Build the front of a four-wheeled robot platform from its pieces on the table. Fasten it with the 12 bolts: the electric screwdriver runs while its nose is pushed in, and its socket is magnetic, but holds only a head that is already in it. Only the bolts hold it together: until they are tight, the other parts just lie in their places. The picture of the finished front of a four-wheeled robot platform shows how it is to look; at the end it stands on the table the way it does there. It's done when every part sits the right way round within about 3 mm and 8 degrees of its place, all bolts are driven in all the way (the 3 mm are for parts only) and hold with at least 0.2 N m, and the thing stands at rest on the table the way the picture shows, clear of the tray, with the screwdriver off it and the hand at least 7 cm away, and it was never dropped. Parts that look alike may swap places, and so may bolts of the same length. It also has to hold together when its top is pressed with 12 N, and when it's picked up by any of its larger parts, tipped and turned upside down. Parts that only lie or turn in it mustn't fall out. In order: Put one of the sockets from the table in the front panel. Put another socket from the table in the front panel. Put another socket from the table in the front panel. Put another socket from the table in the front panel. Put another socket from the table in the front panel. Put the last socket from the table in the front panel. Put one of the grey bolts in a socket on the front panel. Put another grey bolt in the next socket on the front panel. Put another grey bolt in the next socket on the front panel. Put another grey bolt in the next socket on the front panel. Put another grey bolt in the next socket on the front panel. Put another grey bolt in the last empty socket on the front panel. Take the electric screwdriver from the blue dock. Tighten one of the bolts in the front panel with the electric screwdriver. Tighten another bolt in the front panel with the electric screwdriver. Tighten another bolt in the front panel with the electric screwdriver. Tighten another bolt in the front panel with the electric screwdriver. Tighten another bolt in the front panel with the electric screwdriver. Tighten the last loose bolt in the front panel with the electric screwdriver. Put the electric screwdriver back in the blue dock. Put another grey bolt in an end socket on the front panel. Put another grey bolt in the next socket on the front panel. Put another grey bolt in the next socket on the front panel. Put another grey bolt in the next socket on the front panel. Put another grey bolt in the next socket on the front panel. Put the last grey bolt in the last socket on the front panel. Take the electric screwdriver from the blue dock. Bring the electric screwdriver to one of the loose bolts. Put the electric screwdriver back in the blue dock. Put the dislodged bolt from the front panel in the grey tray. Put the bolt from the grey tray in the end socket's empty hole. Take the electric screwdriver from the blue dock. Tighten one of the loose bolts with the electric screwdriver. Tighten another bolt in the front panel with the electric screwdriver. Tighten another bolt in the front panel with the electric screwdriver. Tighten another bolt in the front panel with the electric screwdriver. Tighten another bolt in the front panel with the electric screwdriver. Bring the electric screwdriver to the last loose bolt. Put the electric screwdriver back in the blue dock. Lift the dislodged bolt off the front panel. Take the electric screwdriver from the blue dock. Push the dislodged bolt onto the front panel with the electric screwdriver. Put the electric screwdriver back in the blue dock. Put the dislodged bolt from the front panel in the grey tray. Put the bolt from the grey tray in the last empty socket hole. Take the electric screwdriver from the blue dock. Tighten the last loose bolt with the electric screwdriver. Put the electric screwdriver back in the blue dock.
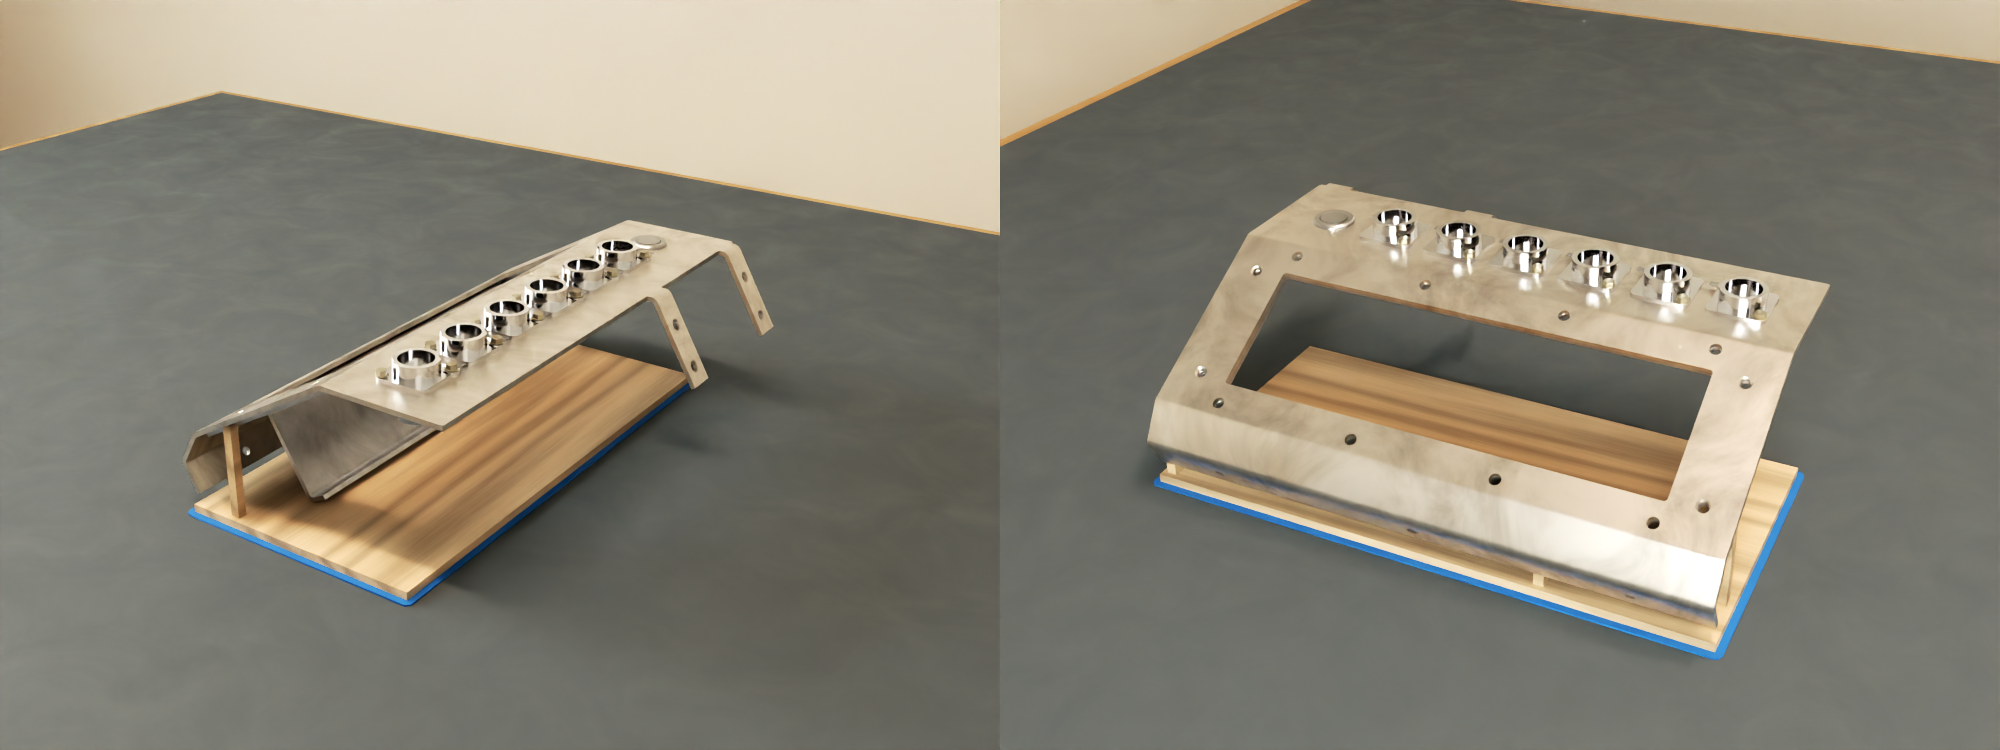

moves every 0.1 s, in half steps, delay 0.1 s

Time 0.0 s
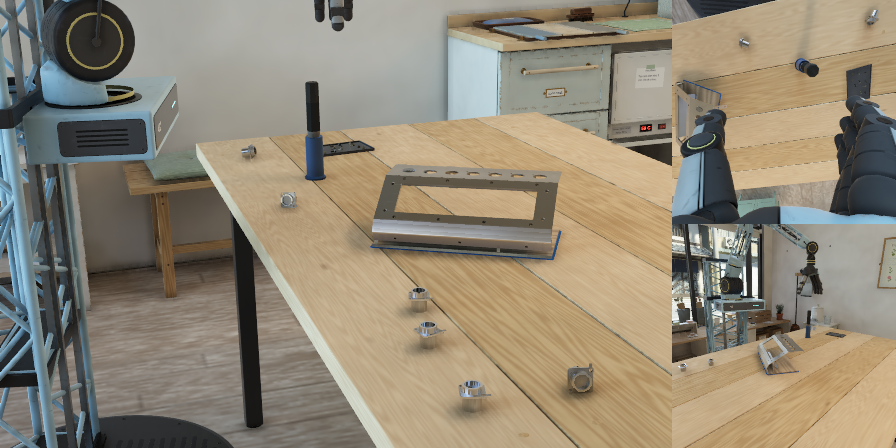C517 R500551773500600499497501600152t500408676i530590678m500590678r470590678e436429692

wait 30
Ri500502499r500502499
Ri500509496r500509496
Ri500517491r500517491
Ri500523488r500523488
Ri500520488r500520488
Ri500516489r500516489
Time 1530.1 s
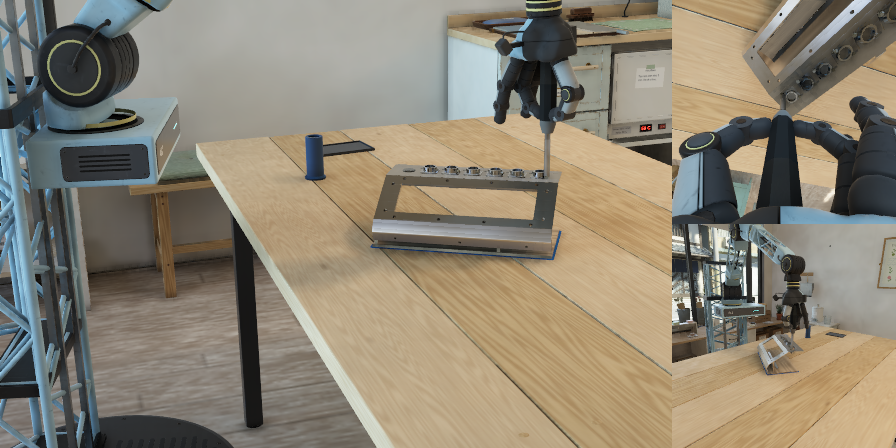C517 R589588675506600500455503589021t500474658i530594676m500519660r470595676e483467658

hold
hold
R500508500
hold
hold
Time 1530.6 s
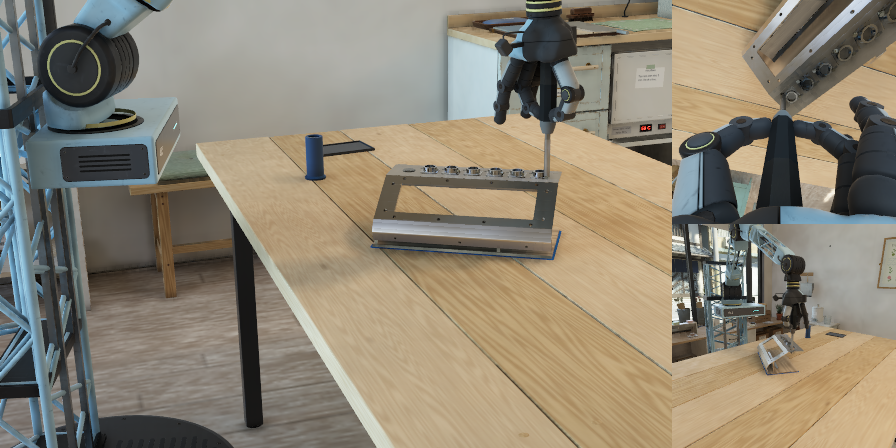C517 R590588675506600500455503589021t500474658i530594676m500519660r470595676e483467658

hold
hold
hold
R498510499
hold
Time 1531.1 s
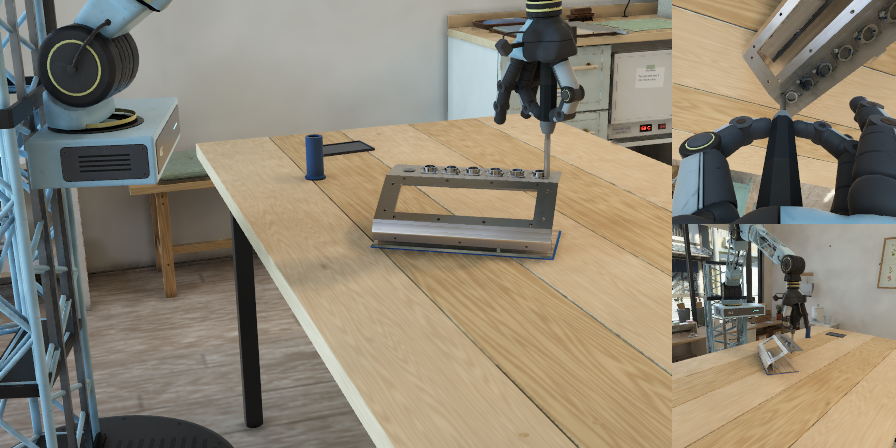C517 R590588675506600500455503589021t500474658i530594676m500519660r470595676e483467658

hold
hold
hold
hold
hold
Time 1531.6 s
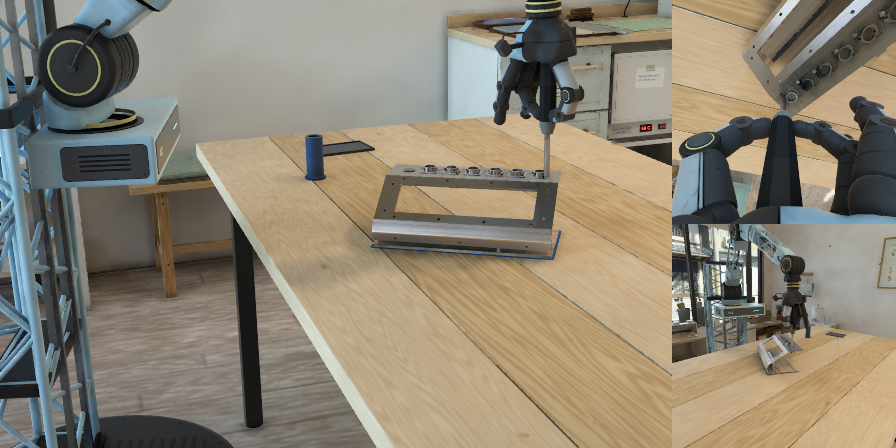C517 R589588675506600500455502589021t500474658i530594676m500519660r470595676e483467658

hold
hold
hold
hold
hold
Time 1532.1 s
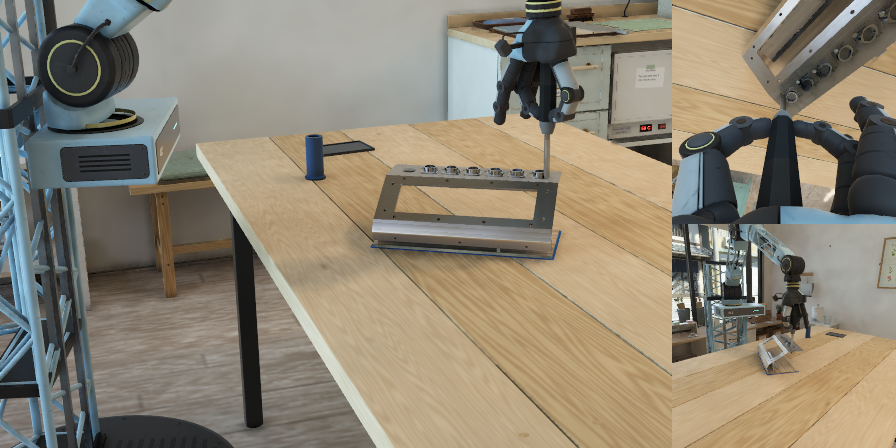C517 R589588675506600500455502589021t500474658i530594676m500519660r470595676e483467658

hold
hold
R500510500
hold
hold
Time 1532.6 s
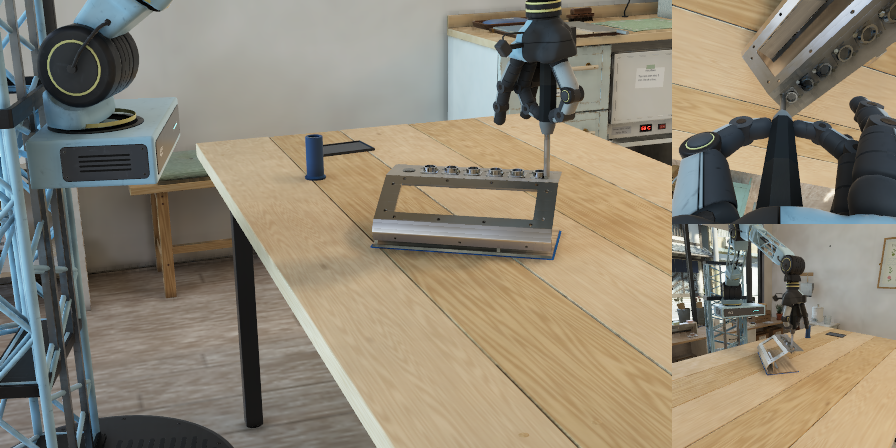C517 R589588675506600500455502589021t500474658i530594676m500519660r470595676e483467658

hold
hold
hold
hold
hold
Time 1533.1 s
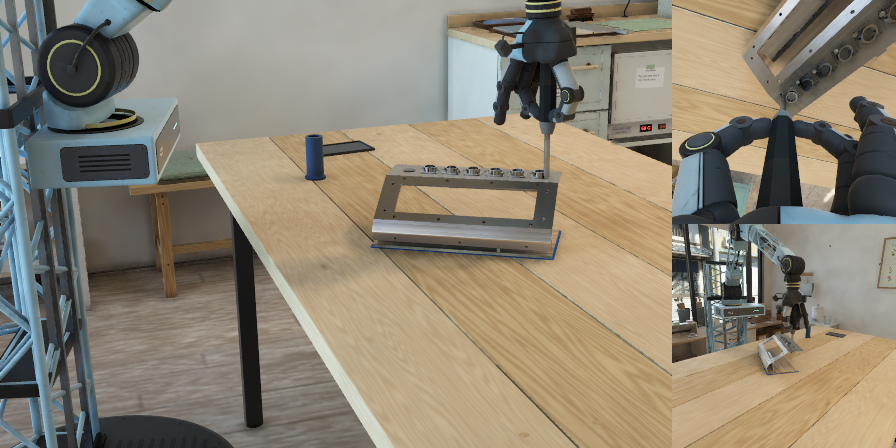C517 R589588675506600500455502589021t500474658i530594676m500519660r470595676e483467658

hold
hold
hold
hold
hold
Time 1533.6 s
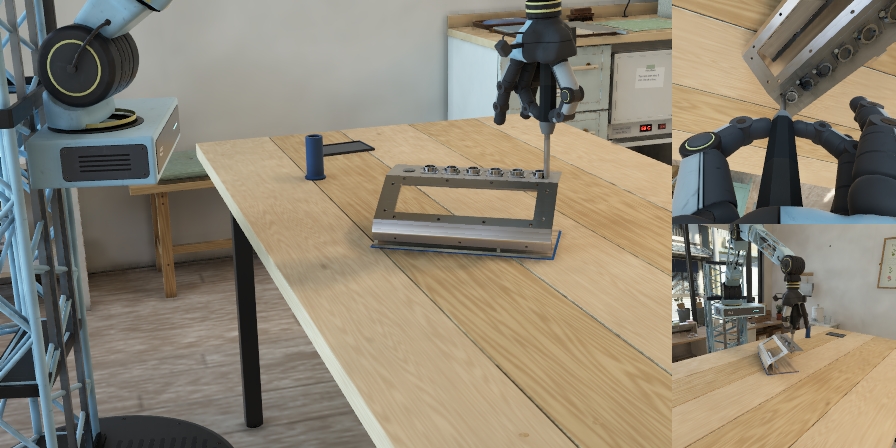C517 R589588675506600500455502589021t500474658i530594676m500519660r470595676e483467658

hold
hold
hold
hold
hold
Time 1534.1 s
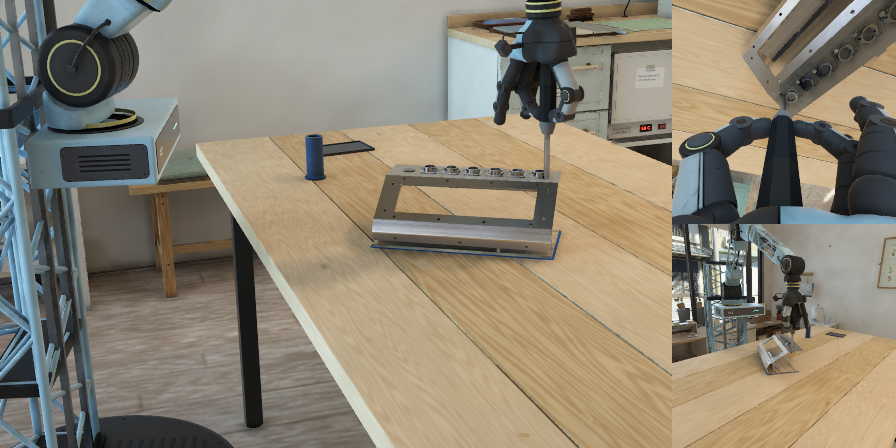C517 R589588675506600500455502589021t500474658i530594676m500519660r470595676e483467658

hold
hold
R500510500
hold
hold
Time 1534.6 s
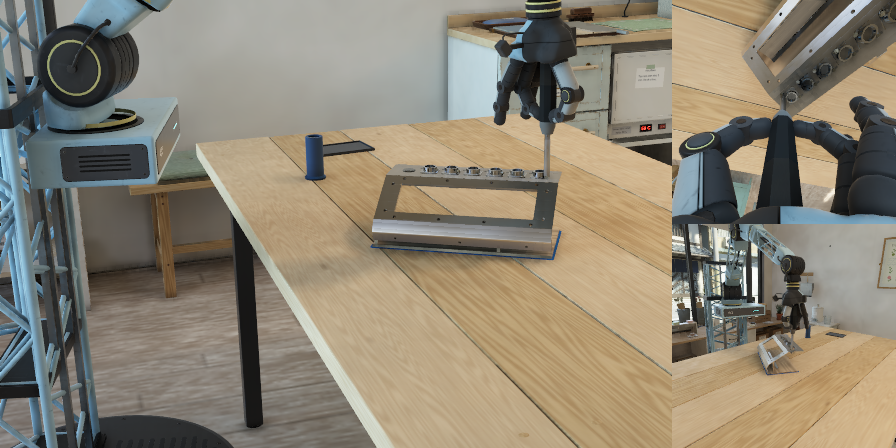C517 R589588675506600500455503589021t500474658i530594676m500519660r470595676e483467658

hold
hold
hold
hold
hold
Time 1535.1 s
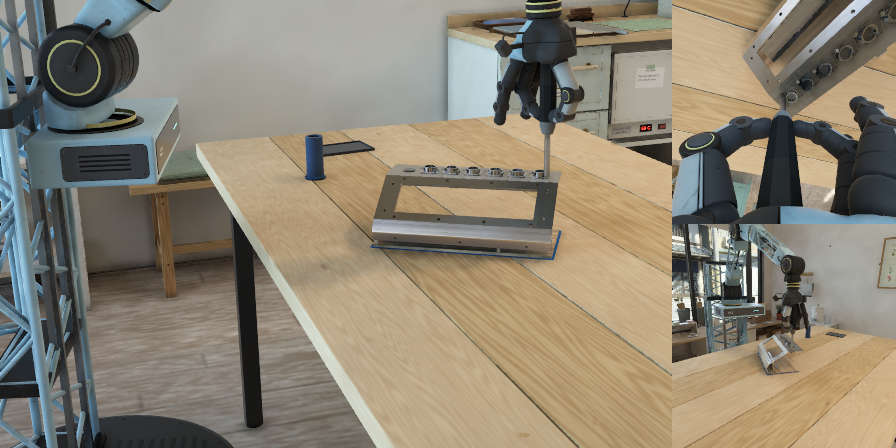C517 R589588675506600500455503589021t500474658i530594676m500519660r470595676e483467658

hold
hold
hold
hold
Re506506484
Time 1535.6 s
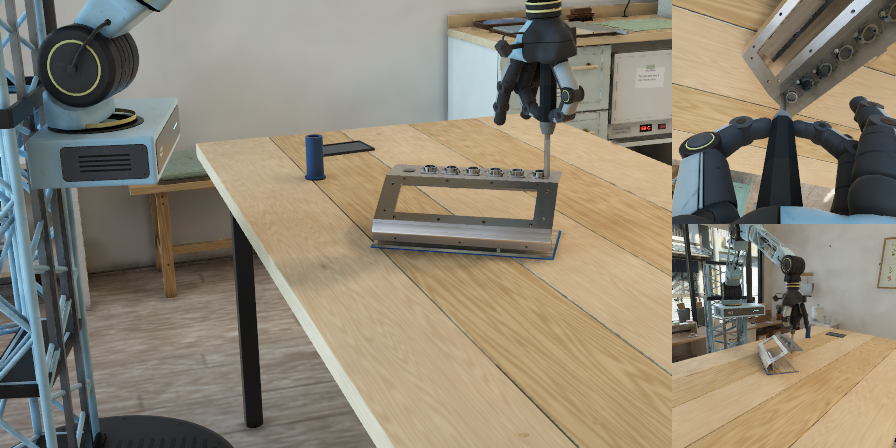C517 R589588675506600500455503589021t500474658i530594676m500519660r470595676e483467658

hold
R500510497
hold
hold
hold
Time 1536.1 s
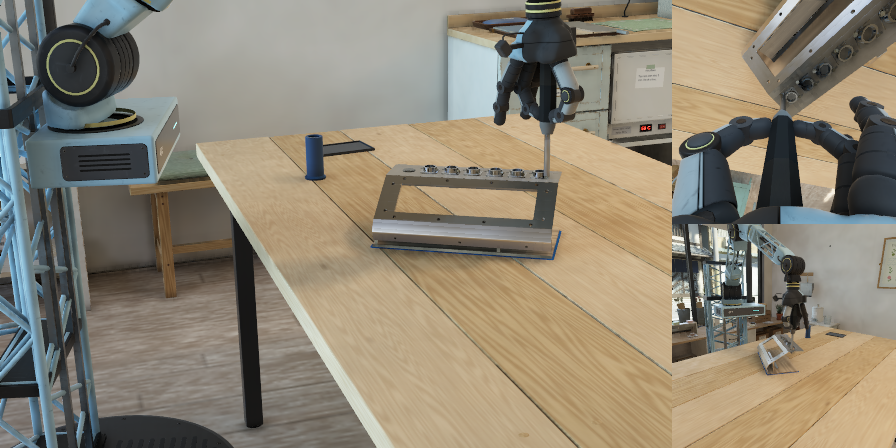C517 R589588675506600500455503589021t500474658i530594676m500519660r470595676e483467656

hold
hold
hold
hold
hold
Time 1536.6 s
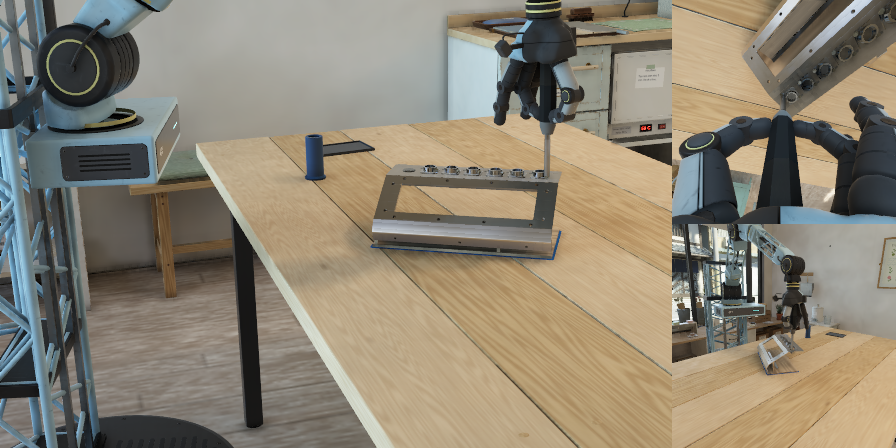C517 R589588675506600500455503589021t500474658i530594676m500519660r470595676e483467656

hold
hold
hold
hold
hold
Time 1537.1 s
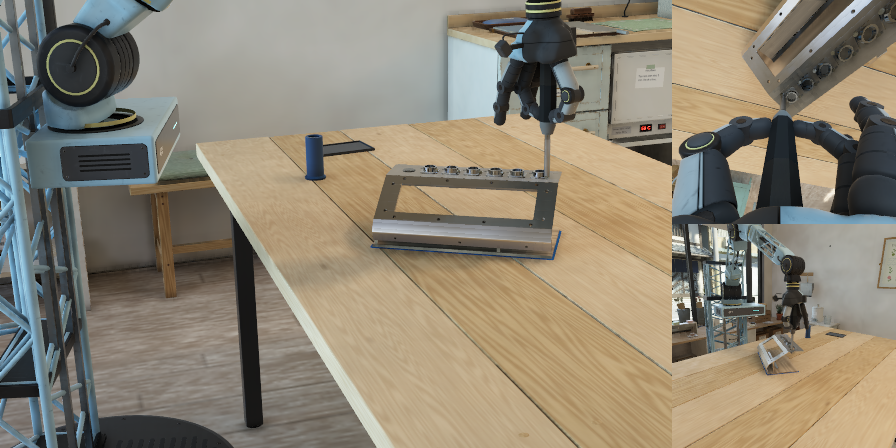C517 R589588675506600500455503589021t500474658i530594676m500519660r470595676e483467656

hold
hold
hold
hold
hold
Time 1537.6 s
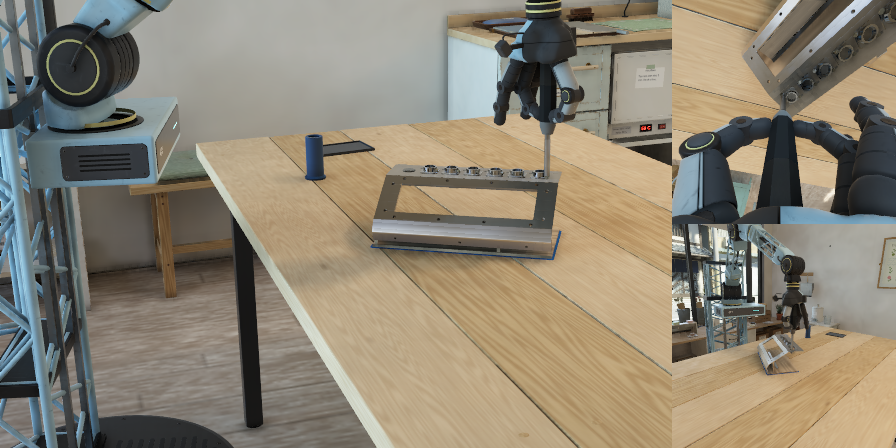C517 R589588675506600500455503589021t500474658i530594676m500519660r470595676e483467656

hold
hold
hold
hold
hold
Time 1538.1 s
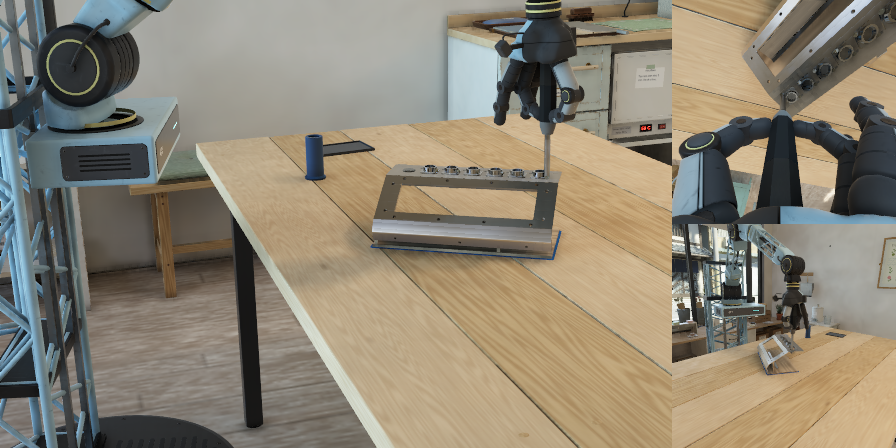C517 R589588675506600500455503589021t500474658i530594676m500519660r470595676e483467656

hold
hold
hold
hold
hold
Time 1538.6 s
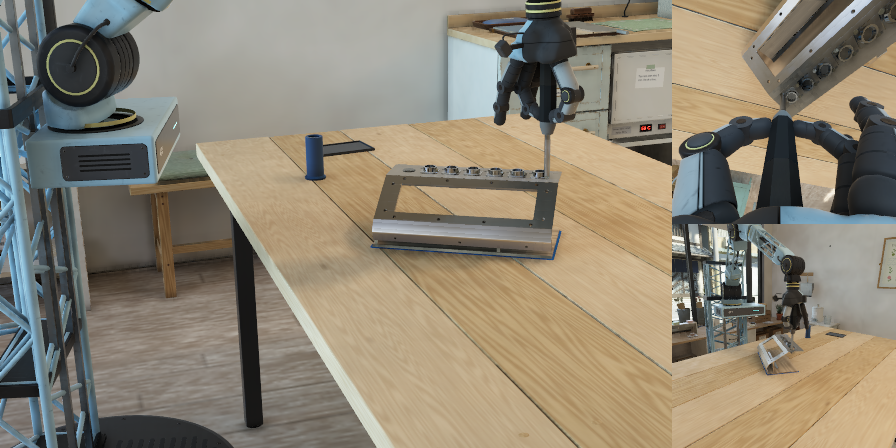C517 R589588675506600500455503589021t500474658i530594676m500519660r470595676e483467656

hold
hold
hold
hold
hold
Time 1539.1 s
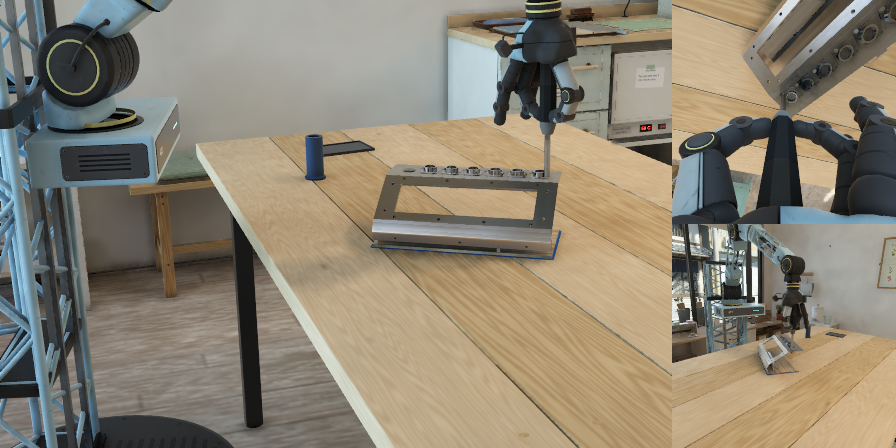C517 R589588675506600500455503589021t500474658i530594676m500519660r470595676e483467656

hold
hold
hold
hold
hold
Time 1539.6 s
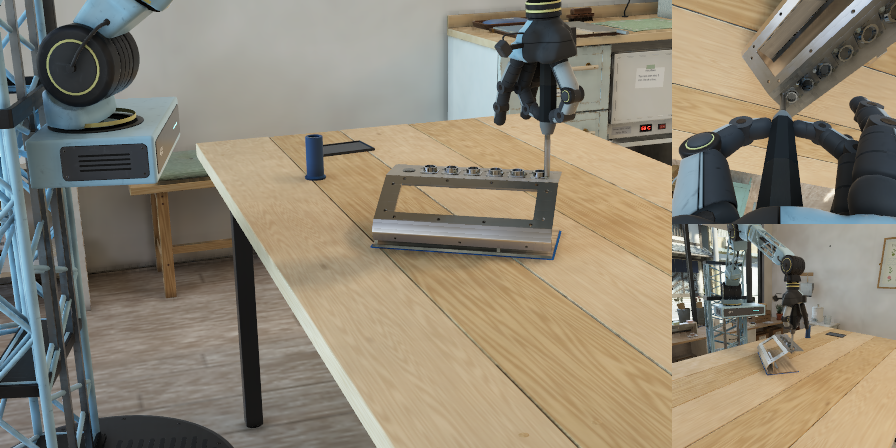C517 R589588675506600500455503589021t500474658i530594676m500519660r470595676e483467656

hold
hold
hold
hold
hold
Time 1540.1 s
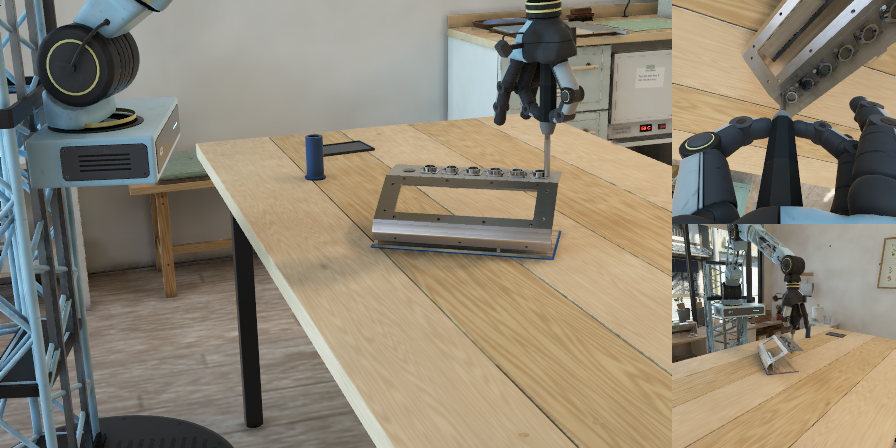C517 R589588675506600500455503589021t500474658i530594676m500519660r470595676e483467656

hold
hold
hold
hold
hold
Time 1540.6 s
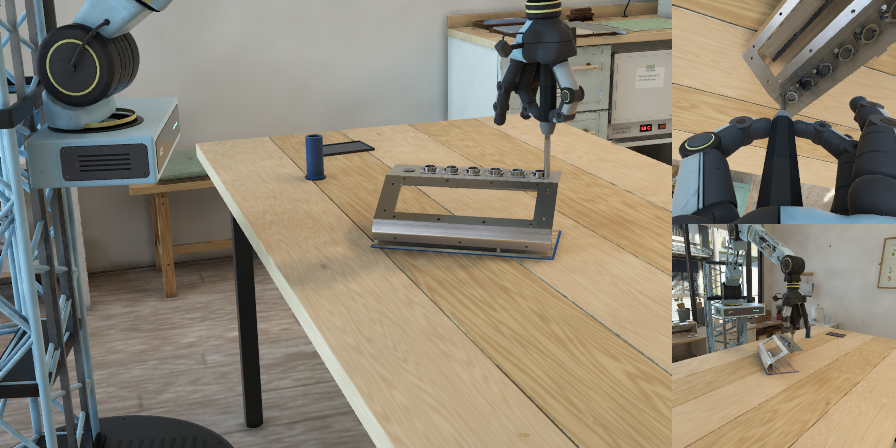C517 R589588675506600500455503589021t500474658i530594676m500519660r470595676e483467656

hold
hold
hold
hold
hold
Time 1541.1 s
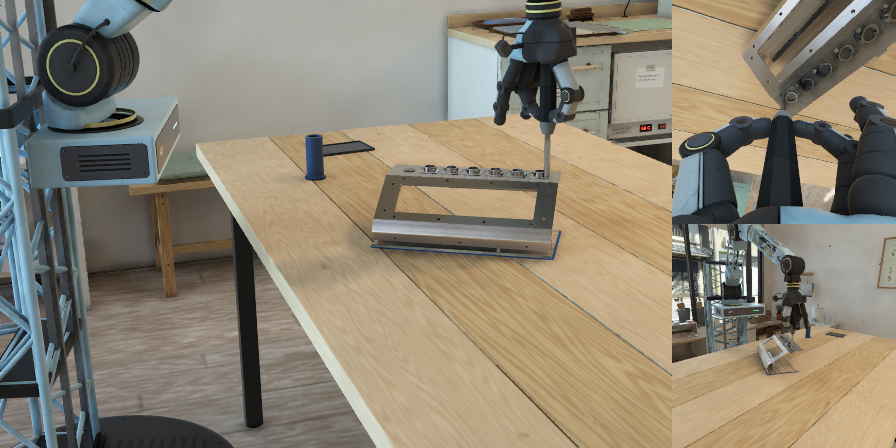C517 R589588675506600500455503589021t500474658i530594676m500519660r470595676e483467656

hold
hold
hold
hold
hold
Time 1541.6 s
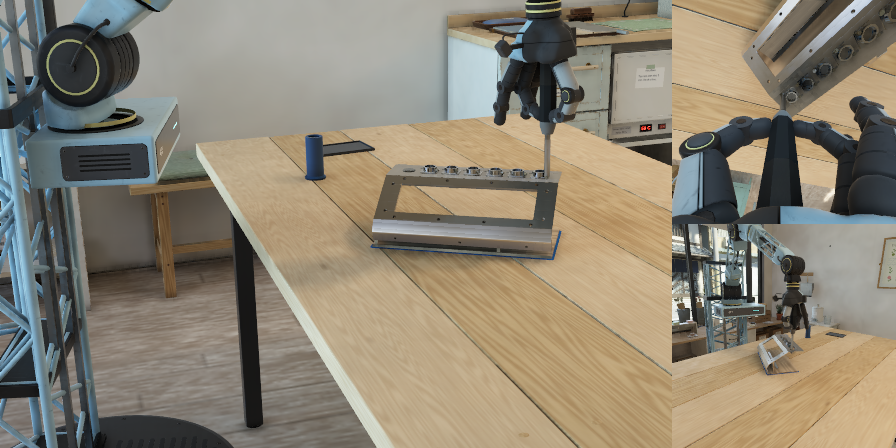C517 R589588675506600500455503589021t500474658i530594676m500519660r470595676e483467656

Rm500480489
hold
hold
hold
hold
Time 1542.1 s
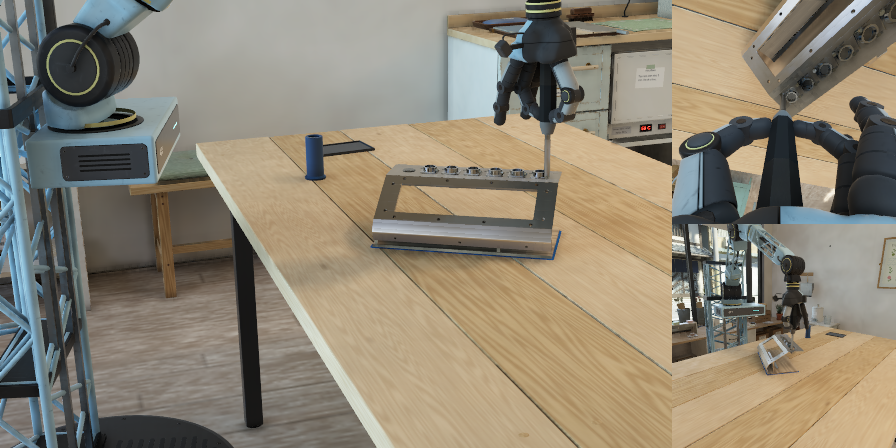C517 R589588675506600500455503589021t500474658i530594676m500519660r470595676e483467656

hold
hold
hold
hold
hold
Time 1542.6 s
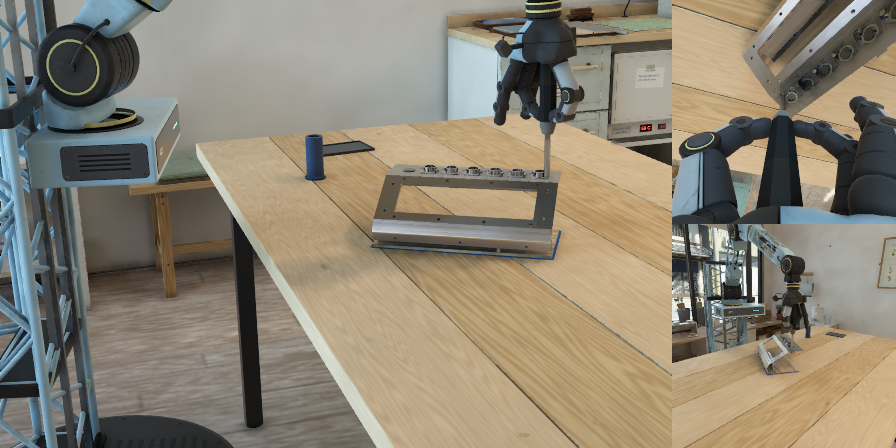C517 R589588675506600500455503589021t500474658i530594676m500519660r470595676e483467656

hold
hold
hold
hold
hold
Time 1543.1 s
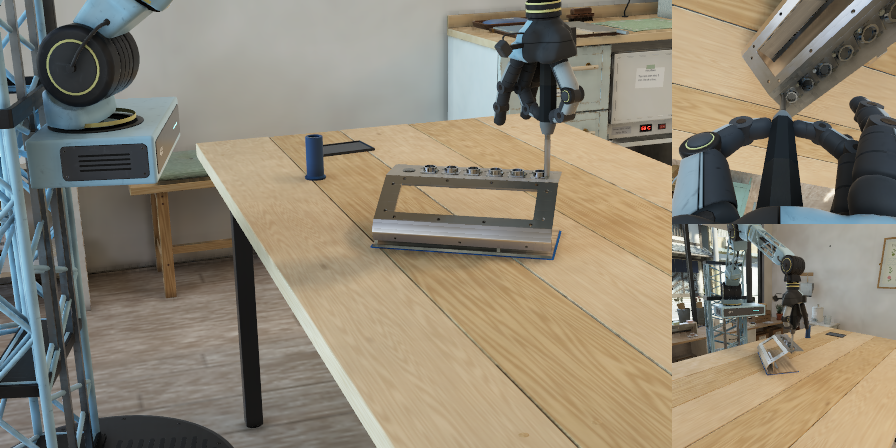C517 R589588675506600500455503589021t500474658i530594676m500519660r470595676e483467656

hold
hold
hold
hold
hold
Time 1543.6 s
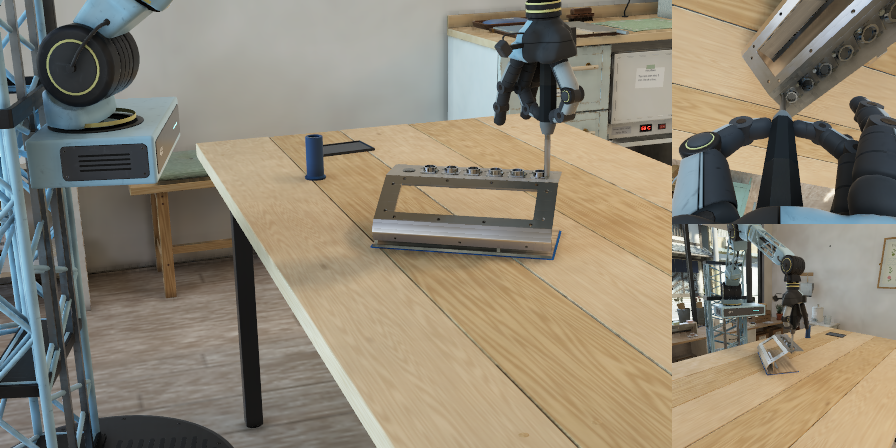C517 R589588675506600500455503589021t500474658i530594676m500519660r470595676e483467656

hold
hold
hold
R500506500
R500502500
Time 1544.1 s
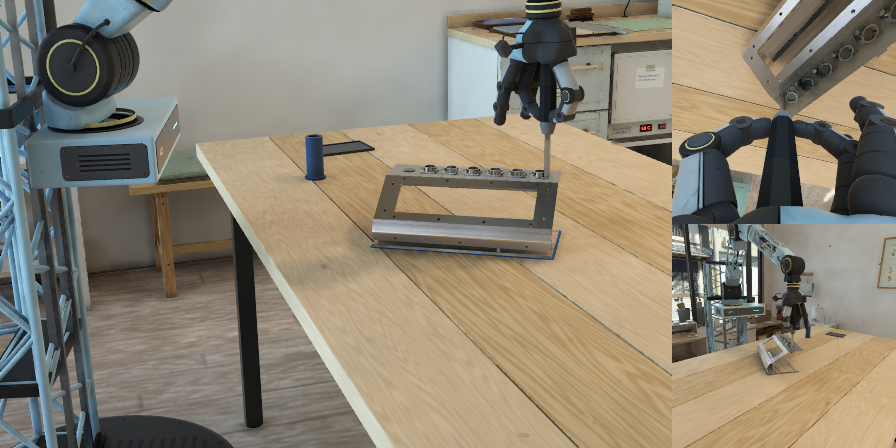C517 R589588675506600500455503589021t500474658i530594676m500519660r470595676e483467656

R498498499
R498498499
R500496497
R501494498
R503490500
